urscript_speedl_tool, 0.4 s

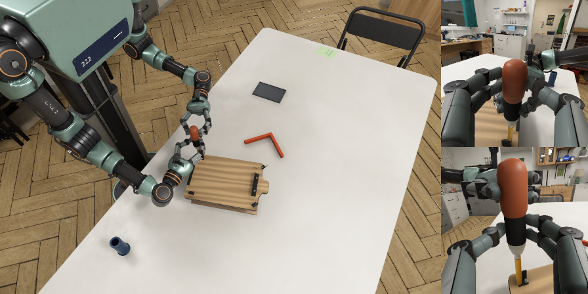R -140 884 618, 43 -1 90, 90 0 -43, 22, tips 0 -18 145, 12 21 146, -12 21 146. L -137 833 628, -10 6 -99, -100 0 10, 27, tips 0 22 145, 12 -22 146, -12 -22 146. Base. Camera 1088, -4 83 56, 100 5 0

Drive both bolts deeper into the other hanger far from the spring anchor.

speedl(in_tool([0.000, 0.000, 0.000, 0.00, 0.00, 0.00]), a=5) # right
rq_move(239) # right
set_thumb([0.000, 0.000, 0.000]) # right
set_index([0.000, 0.000, 0.000]) # right
set_middle([0.000, 0.000, 0.000]) # right
speedl(in_tool([0.001, -0.001, 0.000, 0.00, 0.00, 0.00]), a=5) # left
rq_move(230) # left
set_thumb([0.000, 0.000, 0.000]) # left
set_index([0.000, 0.000, 0.000]) # left
set_middle([0.000, 0.000, 0.000]) # left
set_base([0.000, 0.000, 0.000])
